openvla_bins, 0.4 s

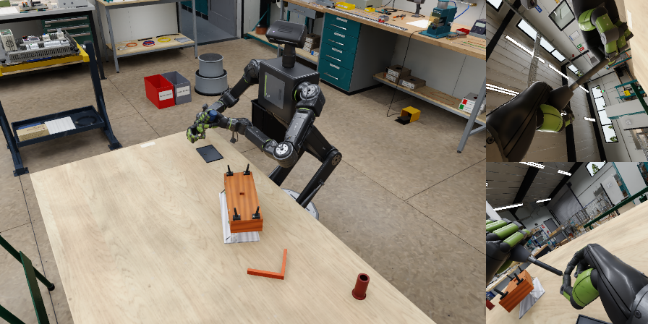R -214 -113 1907, 48 63 -61, -83 9 -55, 0, tips 18 39 106, 19 52 108, 7 44 70, -10 41 61, -22 40 56. L -209 -178 1789, -79 27 -54, 55 70 -46, 0, tips 16 -43 124, 17 -52 123, 6 -42 77, -10 -39 74, -22 -37 71. Base. Camera 1103, 2 -83 -56

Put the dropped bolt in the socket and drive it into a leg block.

129 124 125 142 134 133 0 128 128 128 128 128 128 128 128 128 128 128 128 128 128 128 128 128 128 128 128 128 0 128 128 128 128 128 128 128 128 128 128 128 128 128 128 128 128 128 128
